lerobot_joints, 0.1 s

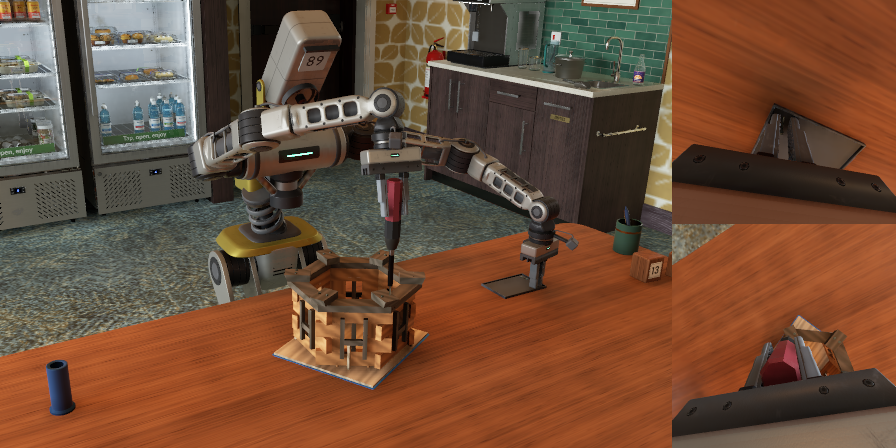R joints 116 1 -99 42 -81 94 -126, 599 -53 367, 29 -7 -95, -24 -97 0, 30. L joints 70 66 -88 58 92 -71 2, 451 544 15, 0 0 -100, 18 -98 0, 12. Torso joints 369. Base. Camera 1688 -857 827, -80 49 -34, 52 85 1
{"right_j1.pos": 115.8, "right_j2.pos": 1.2, "right_j3.pos": -98.7, "right_j4.pos": 42.3, "right_j5.pos": -81.0, "right_j6.pos": 93.6, "right_j7.pos": -126.1, "right_grip.pos": 27, "left_j1.pos": 69.7, "left_j2.pos": 65.6, "left_j3.pos": -88.1, "left_j4.pos": 57.9, "left_j5.pos": 91.7, "left_j6.pos": -71.3, "left_j7.pos": 2.1, "left_grip.pos": 11, "t1.pos": 369.3, "forward.pos": 0.0, "left.pos": 0.0, "turn_left.pos": 0.0}

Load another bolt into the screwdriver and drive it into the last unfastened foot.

{"right_j1.pos": 116.0, "right_j2.pos": 0.6, "right_j3.pos": -99.2, "right_j4.pos": 41.4, "right_j5.pos": -81.2, "right_j6.pos": 94.6, "right_j7.pos": -122.6, "right_grip.pos": 0, "left_j1.pos": 69.6, "left_j2.pos": 65.6, "left_j3.pos": -88.2, "left_j4.pos": 57.9, "left_j5.pos": 91.8, "left_j6.pos": -71.2, "left_j7.pos": 2.2, "left_grip.pos": 11, "t1.pos": 369.3, "forward.pos": 0.0, "left.pos": 0.0, "turn_left.pos": 0.0}
